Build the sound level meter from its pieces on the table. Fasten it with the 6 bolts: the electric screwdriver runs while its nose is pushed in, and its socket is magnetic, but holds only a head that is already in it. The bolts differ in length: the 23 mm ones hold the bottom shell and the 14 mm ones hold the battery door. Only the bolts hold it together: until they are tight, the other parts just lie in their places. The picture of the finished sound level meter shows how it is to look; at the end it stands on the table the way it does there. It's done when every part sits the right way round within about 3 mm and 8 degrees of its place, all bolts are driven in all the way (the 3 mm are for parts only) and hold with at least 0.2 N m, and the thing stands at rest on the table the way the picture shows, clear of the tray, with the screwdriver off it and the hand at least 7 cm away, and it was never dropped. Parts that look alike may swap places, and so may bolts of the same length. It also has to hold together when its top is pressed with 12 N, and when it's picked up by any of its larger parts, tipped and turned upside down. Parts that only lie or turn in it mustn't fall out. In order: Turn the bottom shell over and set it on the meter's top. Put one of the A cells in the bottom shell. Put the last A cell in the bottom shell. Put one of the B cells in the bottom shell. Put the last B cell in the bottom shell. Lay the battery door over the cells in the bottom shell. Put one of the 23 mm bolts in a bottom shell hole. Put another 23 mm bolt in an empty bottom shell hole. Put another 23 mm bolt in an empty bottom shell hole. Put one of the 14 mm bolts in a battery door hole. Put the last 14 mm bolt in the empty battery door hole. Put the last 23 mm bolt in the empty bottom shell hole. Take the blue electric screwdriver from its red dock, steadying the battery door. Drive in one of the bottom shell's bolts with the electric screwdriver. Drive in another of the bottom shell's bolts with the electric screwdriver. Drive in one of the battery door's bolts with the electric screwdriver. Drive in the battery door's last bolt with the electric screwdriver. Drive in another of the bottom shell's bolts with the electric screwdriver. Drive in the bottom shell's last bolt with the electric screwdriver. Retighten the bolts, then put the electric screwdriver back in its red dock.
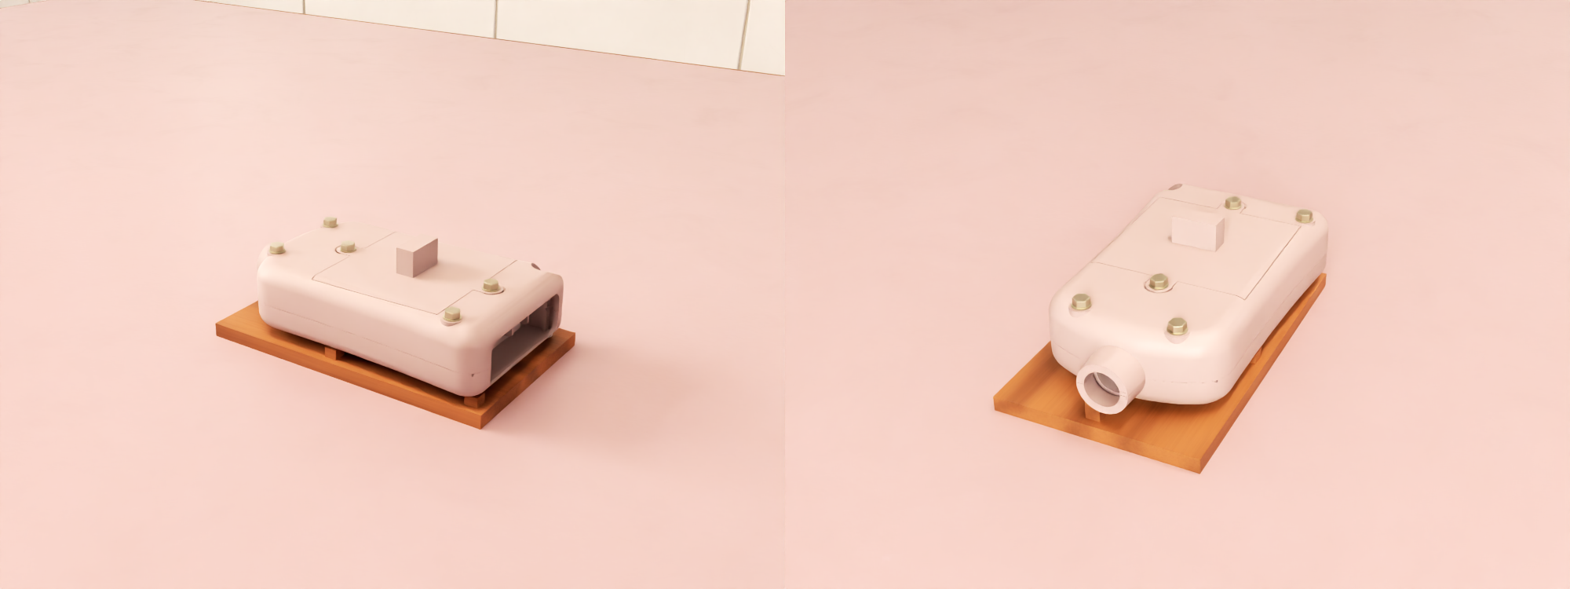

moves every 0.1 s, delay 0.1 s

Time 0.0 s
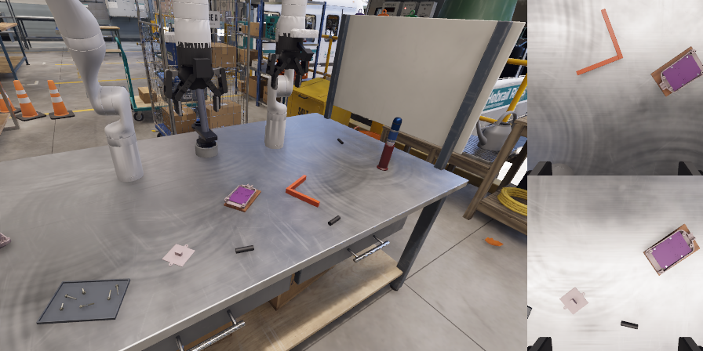C531 R465555410500600501586500551085e388469430 L523549471501600502415502447085e526462549

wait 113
R500499500
R498495498
R495491495500501500500
R489487487500503500500
R483485480500505500500
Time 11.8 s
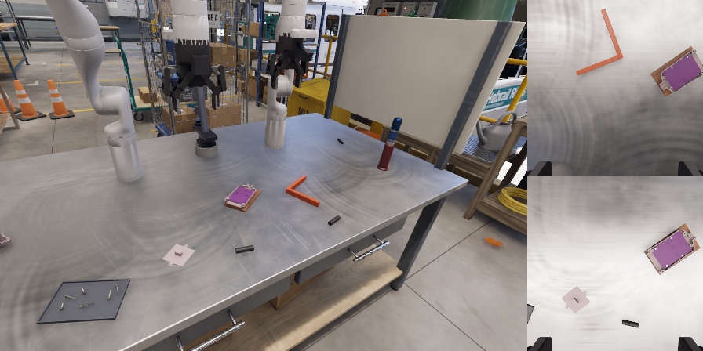C531 R464552409500600501587500550085e386469431 L523549471501600502415502447085e526462549

R474485472500507500500
R467488469500509500500
R459491467500510500500
R456493468500510500500
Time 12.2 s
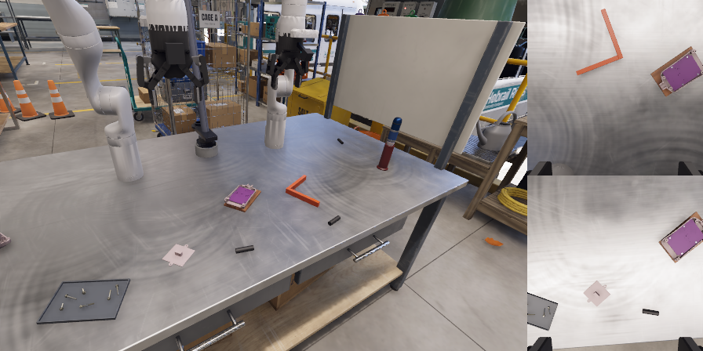C531 R453547398500600501591500541085e381468434 L523549471501600501415502447085e526462549

R456496469500510500500
R457499471500511501500
R457501473500511501500
R457503475500510500500
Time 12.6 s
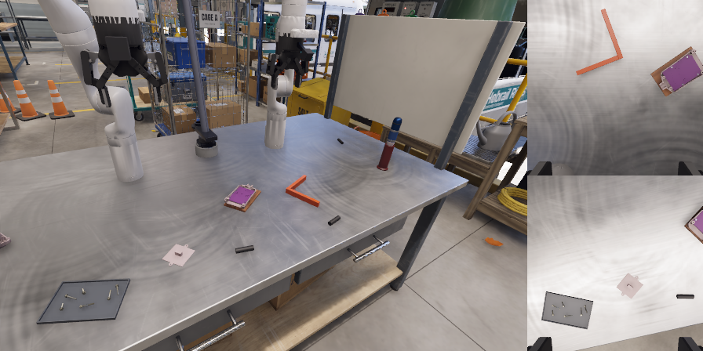C531 R432545384500600501597500525085e373467439 L523549471501600501415502447085e526462549

R455506477500510500500
R454508478500511501500
R453508479500511501500
R453508481500511500500
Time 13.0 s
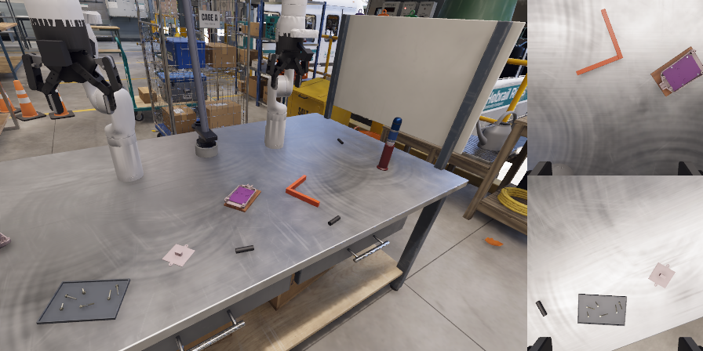C531 R412547374500600501600500510085e368467441 L523549471501600501415502447085e526462549

R453509482500510500500
R453512482500510500500
R452515485500510500500e484504498
R452517488500510500500
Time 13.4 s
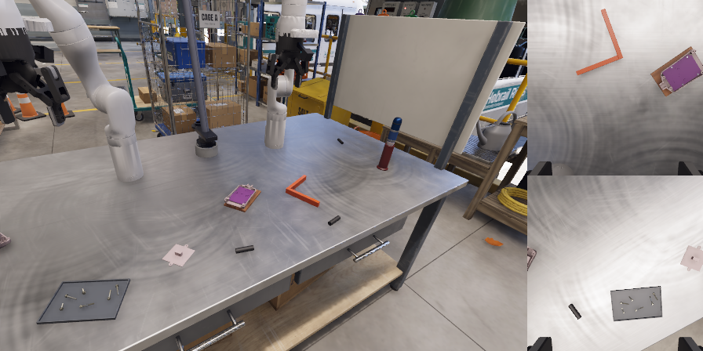C531 R392552367501600502600499494085e361468441 L523549471501600501415502447085e526462550

R453519488499510501500
R453521488499510501500
R453523491500510500500
R454525493500509500500
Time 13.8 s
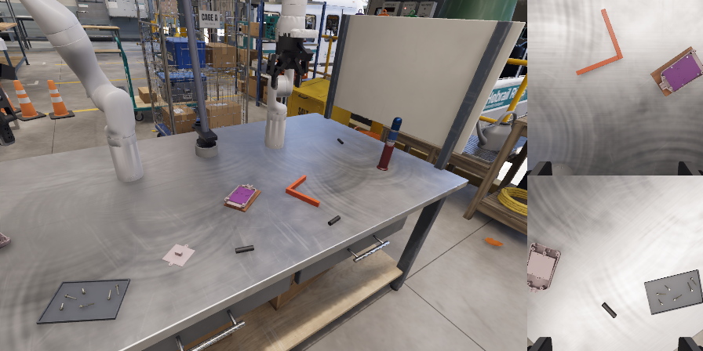C531 R371561362501600501598500479085e355470440 L523549471501600501415502447085e526462550

R454527494500509500500
R455529495500509501500
R458531497499508501500
R463533498499507500500
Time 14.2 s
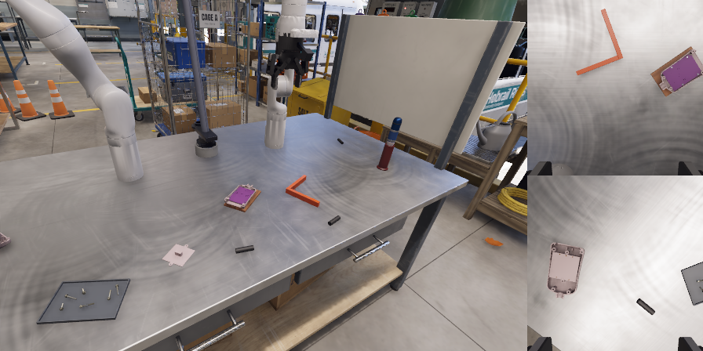C531 R351573360501600502594500467085e347473437 L523549471501600501415502447085e526462550

R466535500499507500500
R469538502500507500500
R470541501500506501500
R474544501500505501500
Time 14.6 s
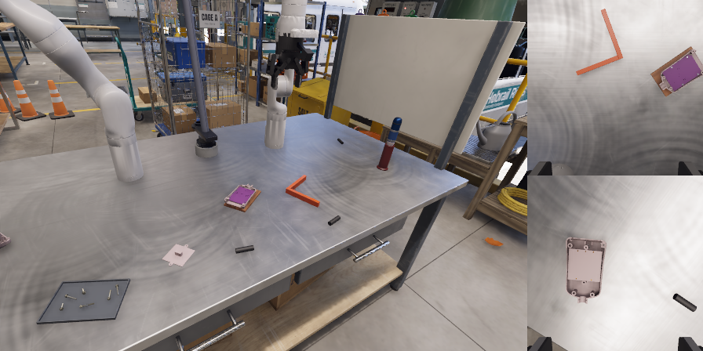C531 R336588361501600502590499457085e338478433 L523549471501600501415502447085e526462550

R478547502499504500500
R481549504499503500500
R486546504499502500500
R491539502499501501500
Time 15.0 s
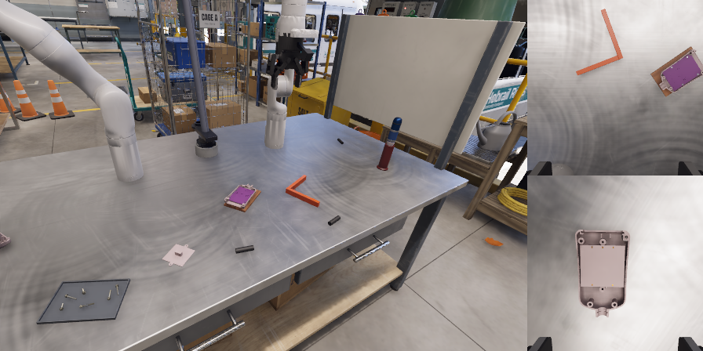C531 R327606362502600501588499452085e332484429 L523549471501600501415502447085e526462550

R494530501500501501500
R497522500
R499515500
R499511501
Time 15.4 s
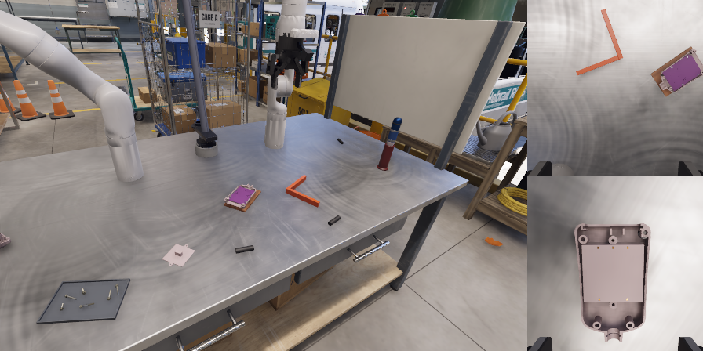C531 R324621362501600501587500451085e327490423 L523549471501600501415502447085e526462550

R499508500
R500507500
R500505500
hold
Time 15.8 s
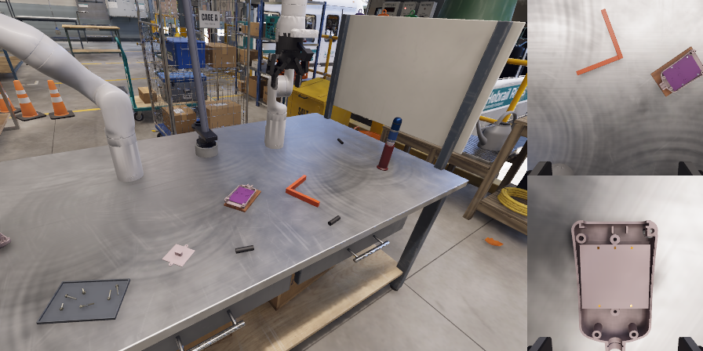C531 R324625363501600501587500451085e326492422 L523549471501600501415502447085e526462549

hold
hold
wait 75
R500504500
R501510501
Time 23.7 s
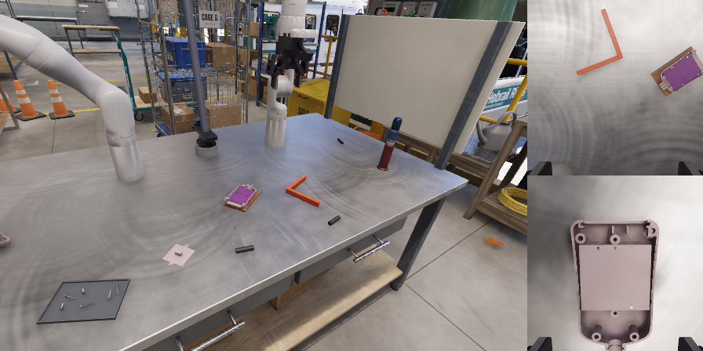C531 R324625362501600501587500451085e326492422 L523549471501600501415502447085e526462549

R501518502
R500521501
R500519500
R500514500
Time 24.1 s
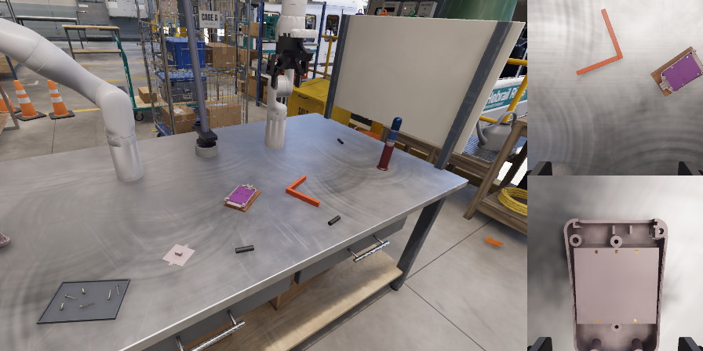C531 R324631363501600501587500451085e324495419 L523549471501600501415502447085e526462549

R499510500
R500508501
R501504500499500500500
hold
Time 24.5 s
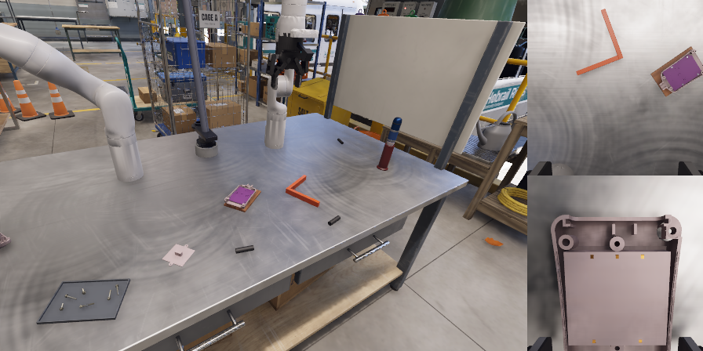C531 R324636363501600501587500451085e323497417 L523549471501600501415502447085e526462549

hold
R499499500
R499499500500500500475
hold
hold
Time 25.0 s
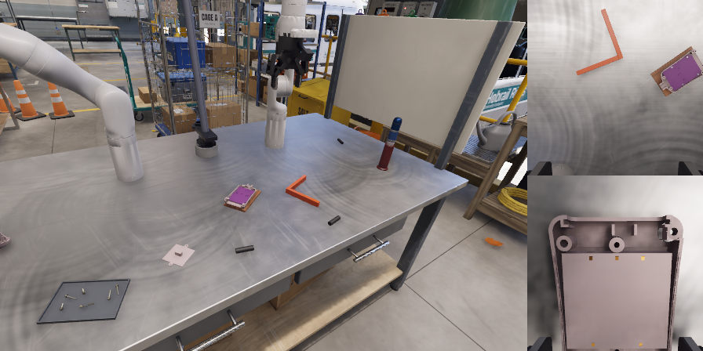C531 R324637363501600501587499451085e323497417 L523549471501600501415502447085e526462549

hold
hold
hold
hold
R501498500
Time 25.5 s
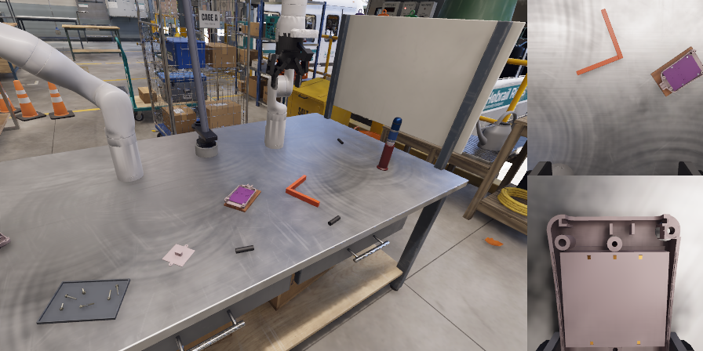C531 R324636363501600501587499451068e323497417 L523549471501600502415502447085e526462549

R501496499
R500491499
R500489499
R500490499
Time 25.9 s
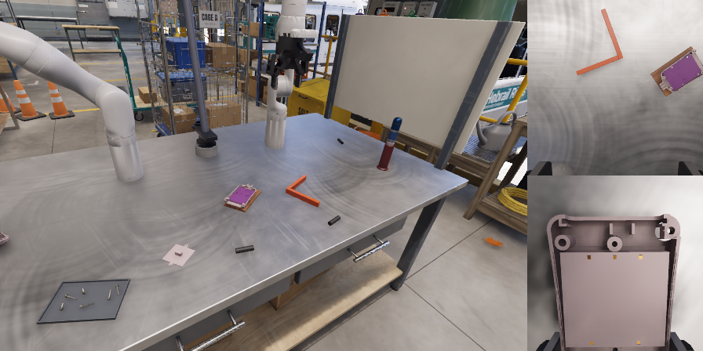C531 R324634363501600501587500451068e323496418 L523549471501600502415502447085e526462549

R500493500
hold
hold
hold
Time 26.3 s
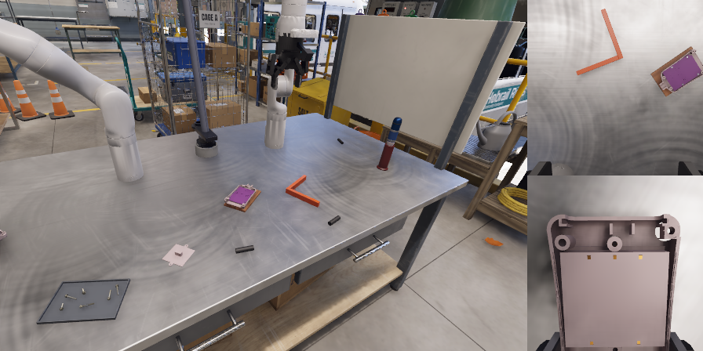C531 R324631363501600501587499451068e324495420 L523549471501600502415502447085e526462549

hold
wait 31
R501498500 L499500498
R501493500 L496502495500499501500
R502487501501500500500 L493504491501498502500
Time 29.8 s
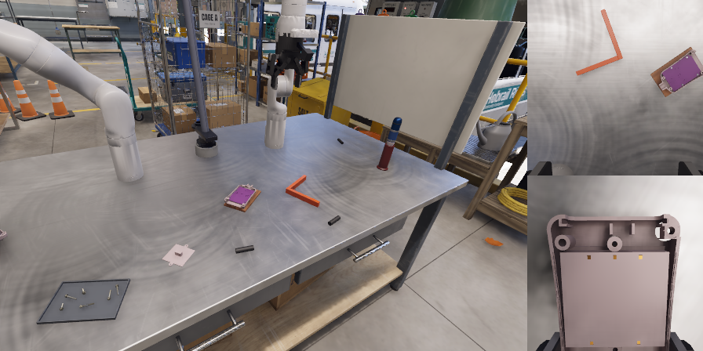C531 R324631363501600501587499451068e324495420 L522549471501600501415502447085e526462549

R506483502503501499500 L491506487503495505500
R512481504505503498500 L490507484505493507500
R519477506507504497500 L490510483506490510500
R525476508509505495500 L490511483506489511500
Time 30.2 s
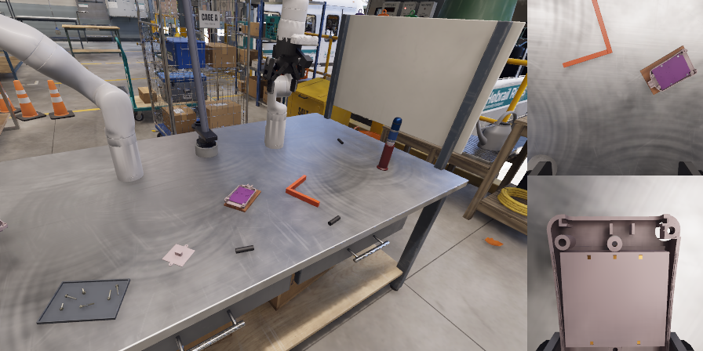C531 R328623364503600505586500448068e327492421 L518552465493600507420498440085e529463541

R530478509511506494500 L492513484506488512500
R534481511513507494500 L492512486506488512500
R538483512513507494500 L494511486507487512500
R539485512513508494500 L493510487507488513500
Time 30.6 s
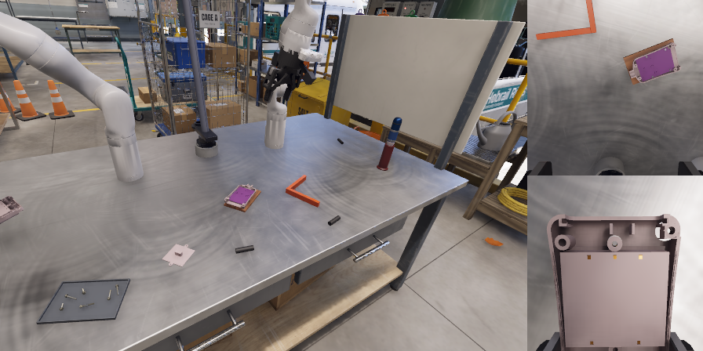C531 R341614368512597520580502441068e331490419 L514557459475596513433493426085e533466528

R538486512513508494500 L494510488506488513500
R537487512514507493500 L493509488506488512500
R538489511514507493500 L493509487507487512500
R540490512514508493500 L493510487507487513500
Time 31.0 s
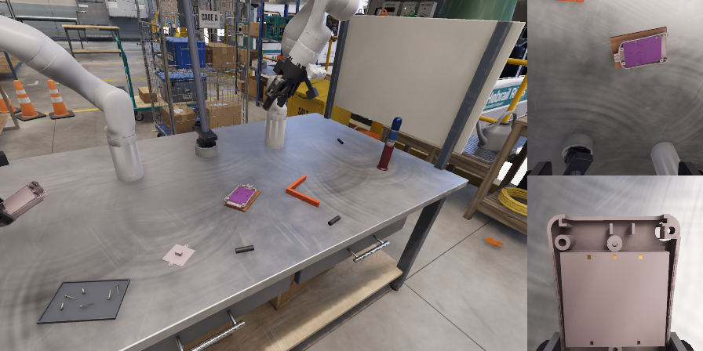C531 R359608373525589537573508432068e335493412 L511562452453587517451491413085e540471515

R541491513513508494500 L494510487506488513500
R539492513513507494500 L493510488506488512500
R539493513513507493500 L493509488507488512500
R538493512513508493500 L493508488506488512500
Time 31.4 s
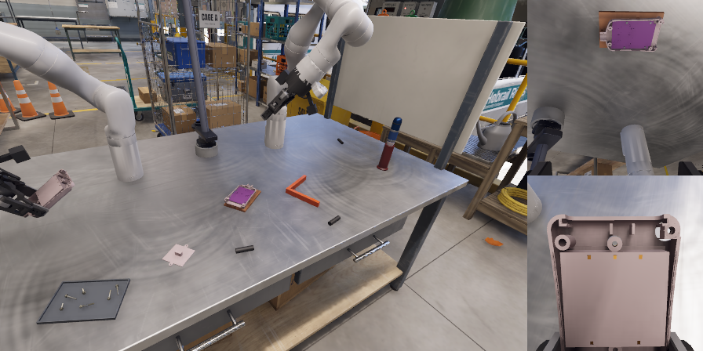C531 R377604379538578550566515426068e337496405 L508566447436575515469493405085e547476508

R538493512513508493500 L493508489506487512500
R537492511513507494500 L493508490506487512500
R537492510513507494500 L493509489507488513500
R538492511513508493500 L494509488506488513500
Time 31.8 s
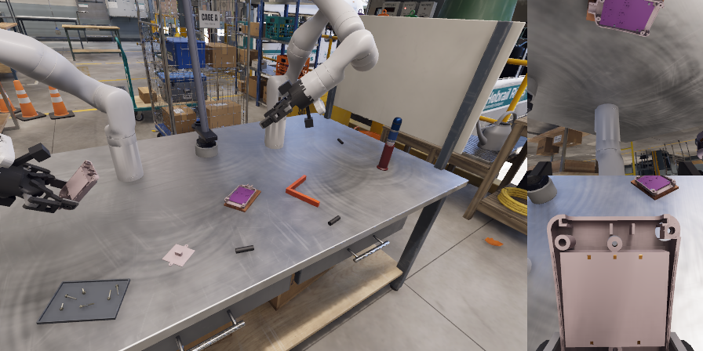C531 R393601383550564558560523423068e338501399 L505570442422561509488500401085e553481503

R538492513513508493500 L493509489506488512500
R539492513512508494500 L494508488506487512500
R540494513512508494500 L494508488507487512500
R541495514512508493500 L495508488507487512500e512513490
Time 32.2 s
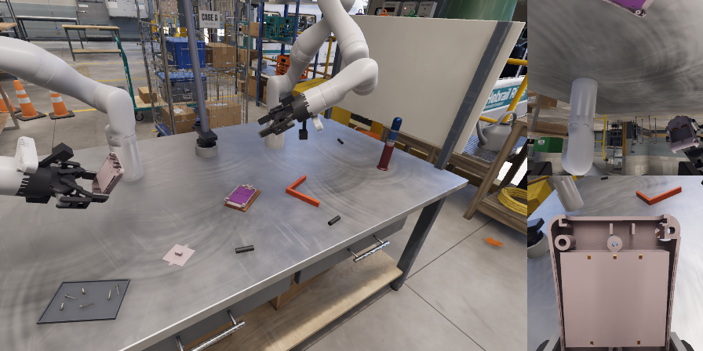C531 R410598389562548562553533422068e339506395 L502574437411546499506510401085e560486498

R543495516513508493500 L493508488506488512500
R544495515512508494500 L494509488506488512500
R542497514512508494500 L494508489506487512500
R541497514512508494500 L493508489507487512500
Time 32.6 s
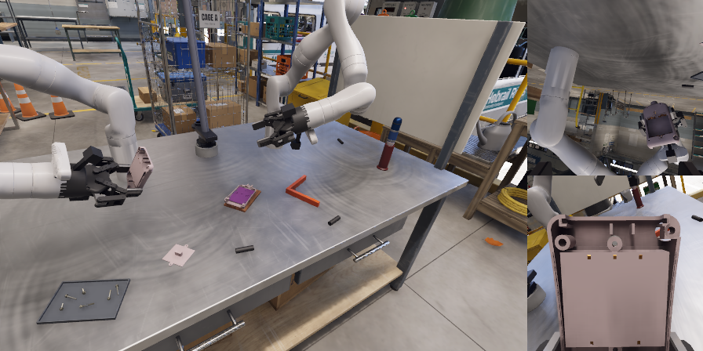C531 R429596395572530562548542423068e340513389 L499577432406531487521522405085e565492494

R541497515511508494500 L492508487507488512500
R542497516510507495500 L492508487506488512500
R541496516510507495500 L491507487506487512500
R540495516510507495500 L490507486507487512500
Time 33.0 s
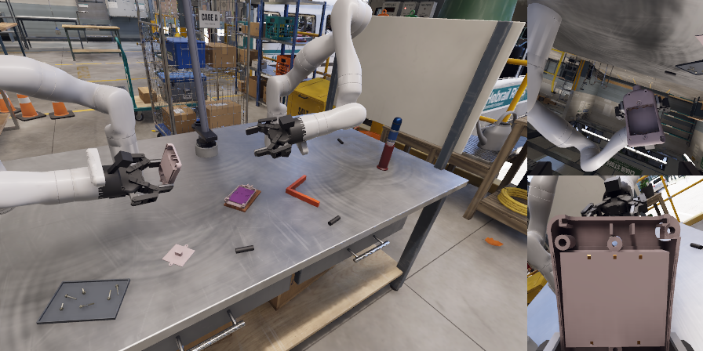C531 R447594402580514558545551427068e342521383 L496581427405516472532537413085e571499490

R536497514509507496500 L488507485507487512500
R533498514507505496500 L488508484506487512500
R529499513506504497500 L485507485505489511500
R525499511504504498500 L485508485505490509500
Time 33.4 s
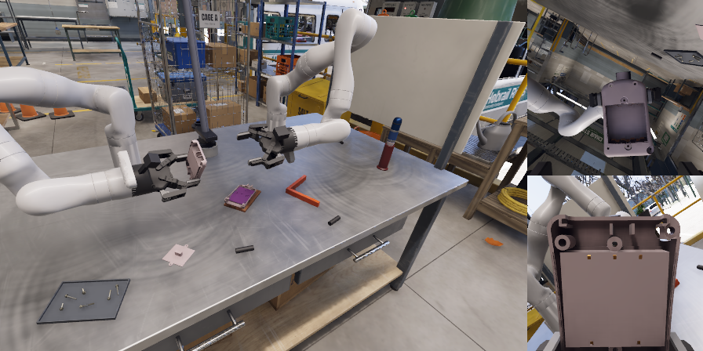C531 R460593407584503554543556430068e344528379 L491584421409505458539550422085e574505486

R519499509503503499500 L483506486504492507500
R514499507 L485504487503494505500
R511500506500501499500 L487500490502497503500
R508500505 L491500493
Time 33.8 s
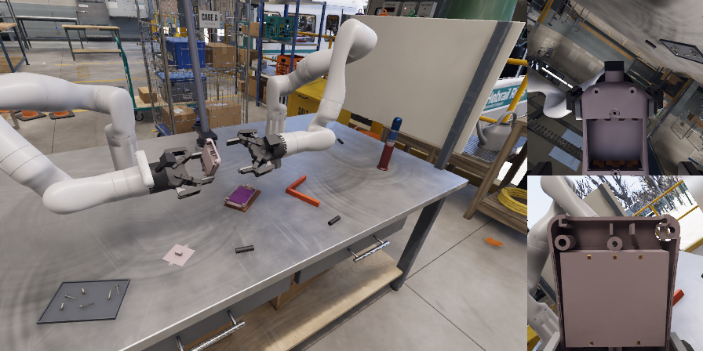C531 R469592411586499551542558430068e347534375 L484586415414499449541558430085e573513479

hold
hold
hold
hold
hold
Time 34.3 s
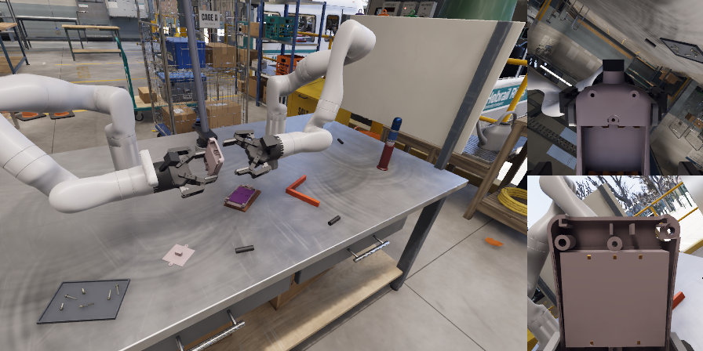C531 R470592411586499551542558430068e347534375 L483586414414499449541558430085e572513478

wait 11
L498499499
L494499497
L488499493
L483500490499500500500
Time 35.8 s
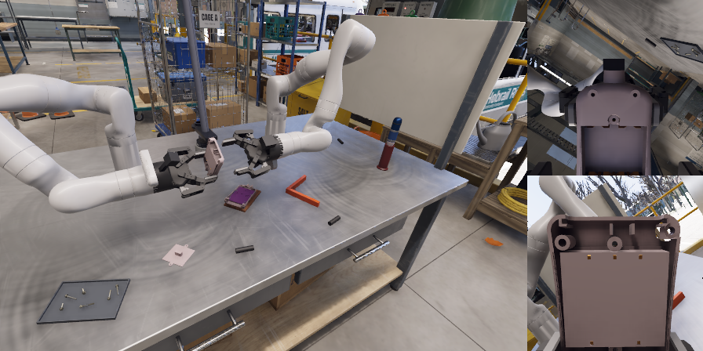C531 R470592411586499551542558430068e347534375 L481585413414499449541558430085e571513477

L483500489
L485500491
L490500493
L492501496
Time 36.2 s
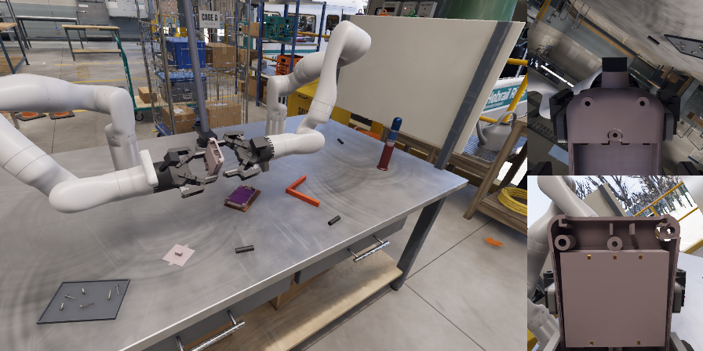C531 R470592411586499551542558430068e347534375 L474585409414499449541557429085e567515474

L496500496
L498500498
hold
L500500501500500500475
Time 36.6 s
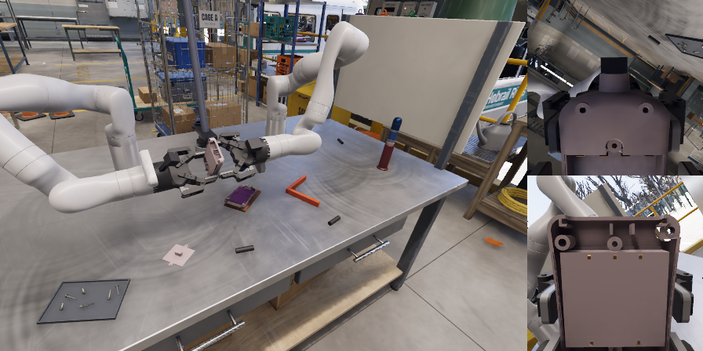C531 R470592411586499551542558430068e347534375 L472586408414499449541557429085e566515473

hold
L500500500
hold
hold
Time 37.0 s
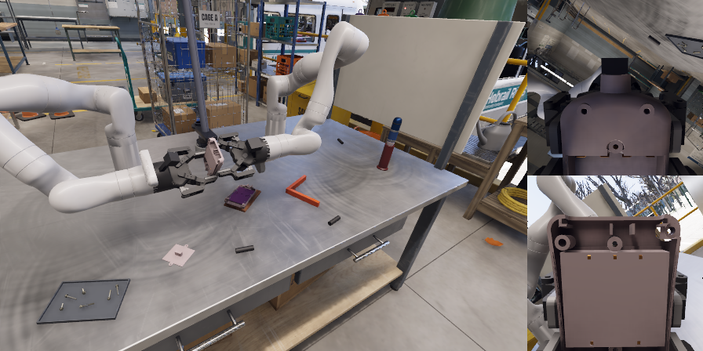C531 R470592411586499551542558430068e347534375 L472586408414499449541558429070e566515473

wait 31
R501500500500500500517
hold
hold
hold
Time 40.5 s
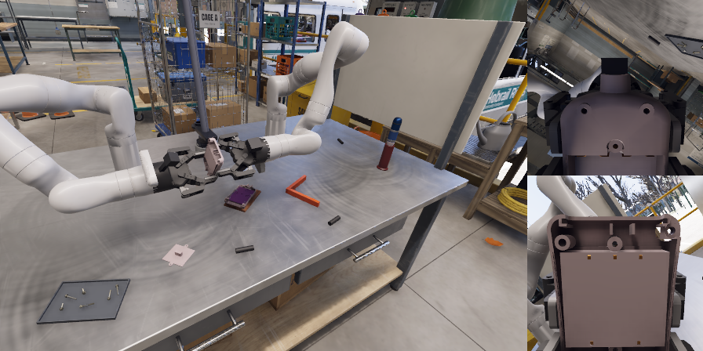C531 R470592411586499551542558430074e347534375 L472586408414499449541557429070e566515473

hold
hold
R499500500 L501500500
R497500497500500501500 L504501503
R493501494500500502500 L507502506501500499500
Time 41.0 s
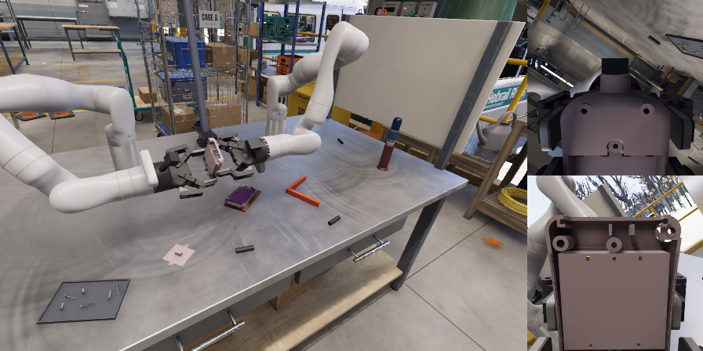C531 R470592411586499551542558430085e347534375 L472586408414499449541557429070e566515473

R489501488500502504500 L511504510503499496500
R486500484500504508500 L513505513505499492500
R487499480499506512500 L514508515507500488500
R489499478498506514500 L513510516509500485500
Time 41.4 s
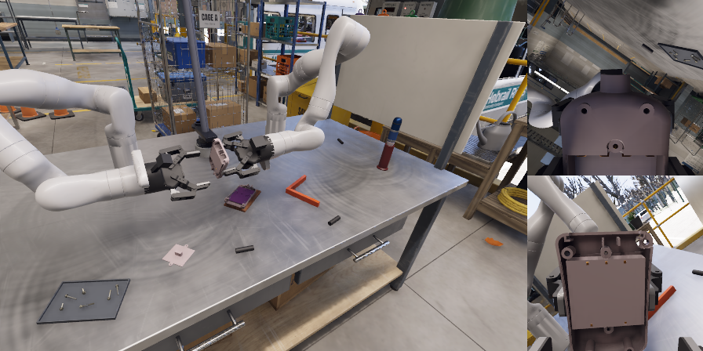C531 R465593407587505548536561429085e345528379 L477587412415506448545558432070e566510477

R491499478498507515500 L511511516510500484500
R493499478498508516500 L510512515510500484500
R494499480499507517500 L508513515510500483500
R493500480499507517500 L508513514510499483500
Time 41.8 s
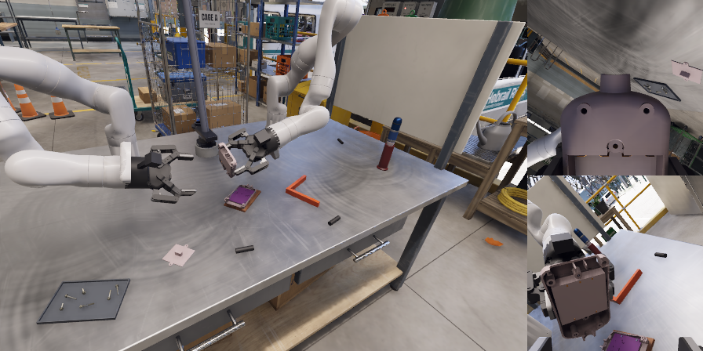C531 R461592397588528538511565425085e349504391 L482593419420534451559554440070e557491490

R493500481498508517500 L506512514510499483500
R494500483498508517500 L506513514510499483500
R494500483498507516500 L506512513510500484500e463478517
R494500484498507515500 L505512511510500485500e457482513
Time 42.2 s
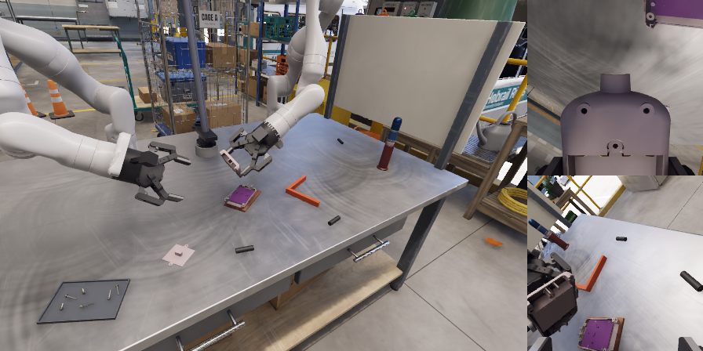C531 R457592389582550527486564425085e359488403 L485598425432559457572546448070e544480498

R495501484498507515500 L504511509509500485500e456486511
R497501485498506514500 L503511509508499486500e458489509
R497502485499506513500 L504510508508499486500e459492508
R497502485499506513500 L504510509508500486500e458495506
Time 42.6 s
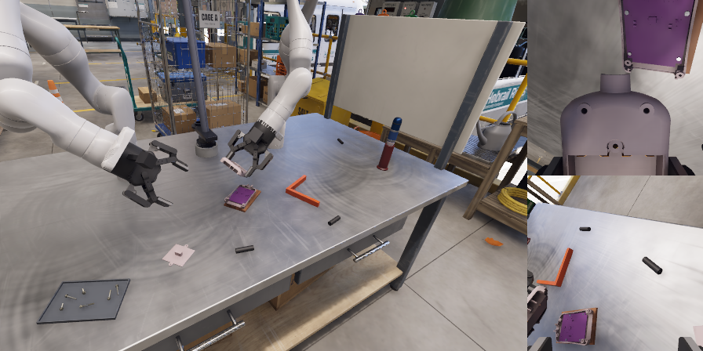C531 R455593383574565520468559426085e367481410 L487602429444575464580537453070e531476501

R497501485498506514500 L504511510508500486500e456498505
R498501486498506515500 L504513511508500486500e454501503
R497502486498506515500 L503514510509500486500e450505501
R497503485498507515500e533492514 L503516511510499485500e445510499
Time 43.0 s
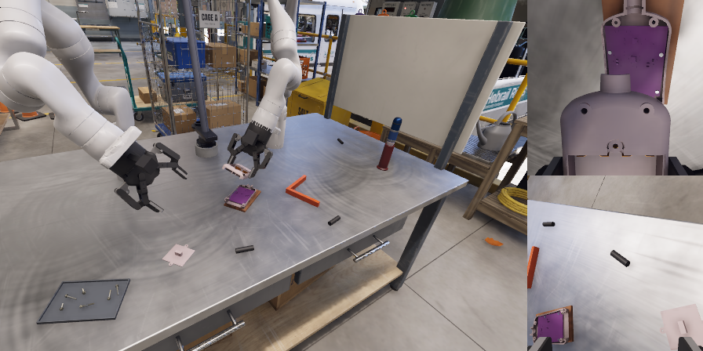C531 R453593376559580512449549429085e380476417 L490607433463589473587524457070e508476504

R497503484498507516500 L502516511510499484500
R497504485499507517500e538497511 L502518512510500483500
R496505484498508517500 L502520512510500483500
R495506484498508518500 L502523512510500484500e452524493
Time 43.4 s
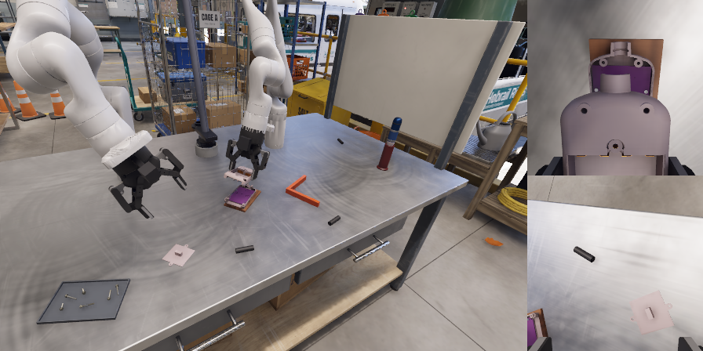C531 R451594370543590506434536434085e391474420 L491613437481597484591511460070e493480504

R495508484498507518500 L502522509508500487500
R497511484498507518500 L503521508506500490500
R498513485498507517500 L502517505504500494500
R498515487499506515500 L500513503502500497500
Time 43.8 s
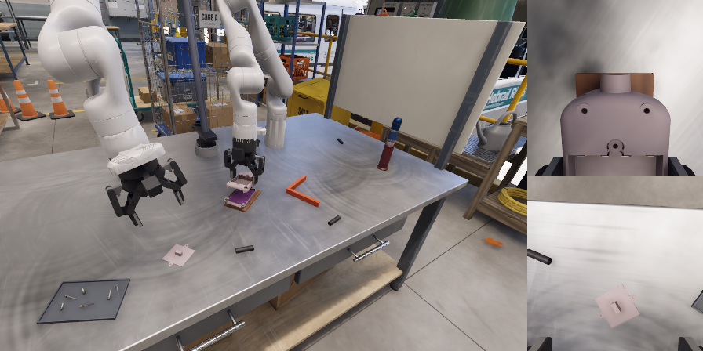C531 R449597363520598501420517442085e405476420 L492621441500600494592497462070e477488502

R498519489499505512500 L500506501501500499500
R498521493499503509500
R499517497499502505500
R499510498
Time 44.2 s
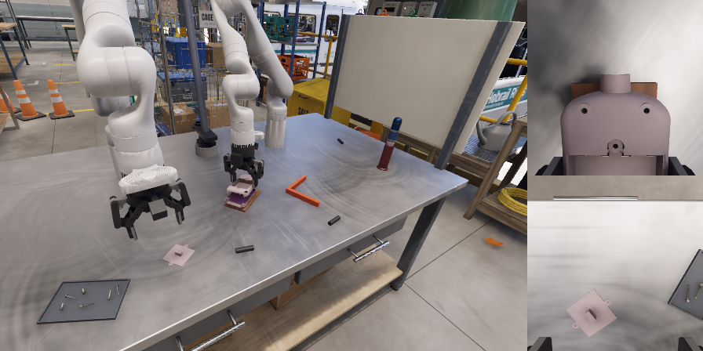C531 R448605358502600499414501449085e417483416 L492624442503600496592496461070e475491500

R499506500500500501500
hold
hold
hold
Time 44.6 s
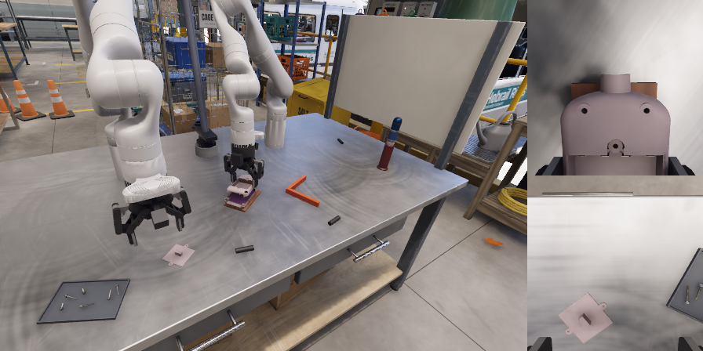C531 R448607358501600499414500449085e418484415 L492624442503600496592496461070e475491500

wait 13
L500500499
L498501497
L497503494
L497506494
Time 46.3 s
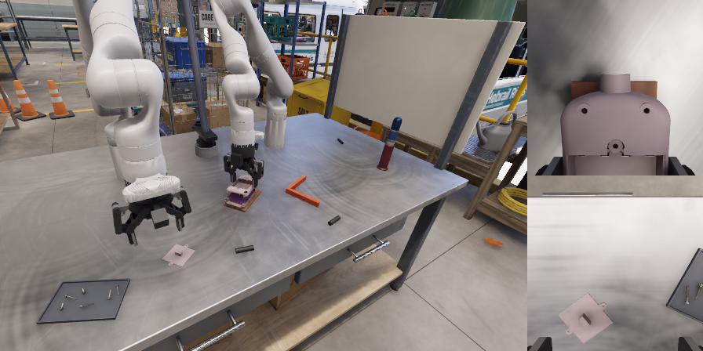C531 R448607358501600499414500449085e418484416 L491625441503600496592496461070e474492499

L498508494
L499508496
L499506498
L500504499
